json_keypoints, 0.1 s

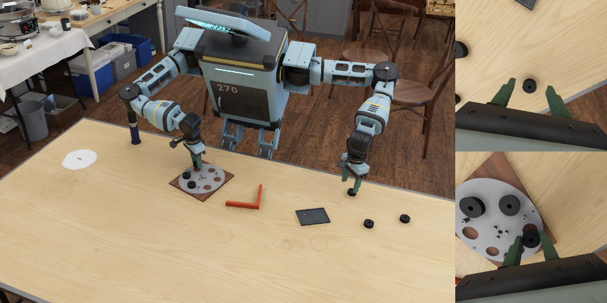R 370 -92 45, -9 6 -99, -58 -82 1, 35. L 294 546 59, 0 0 -100, -72 -69 0, 63. Base. Camera 1605 540 1090, -76 -30 -58, -37 93 0
{"right": {"points": [381.0, -98.7, 164.0, 385.9, -69.4, 44.6, 354.3, -114.2, 44.9]}, "left": {"points": [294.3, 545.8, 179.3, 264.5, 517.3, 59.2, 324.3, 574.1, 59.3]}, "base": [0.0, 0.0, 0.000]}

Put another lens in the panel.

{"right": {"points": [381.6, -99.0, 161.0, 382.3, -75.8, 41.6, 359.3, -108.4, 41.8]}, "left": {"points": [294.2, 546.3, 179.2, 264.5, 517.3, 59.3, 324.2, 574.2, 59.1]}}
